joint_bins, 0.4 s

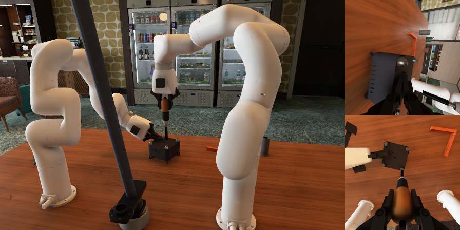R joints 73 -10 -26 115 -5 75 -123, 367 -27 299, 0 0 -100, -14 -99 0, 34. L joints -10 18 26 135 82 53 -57, 450 51 99, -3 -89 -46, -2 -46 89, 4. Camera -569 -264 582, 92 20 -33, 21 -98 -2

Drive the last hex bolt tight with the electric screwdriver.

128 128 128 130 128 126 128 0 128 128 128 128 128 128 128 16
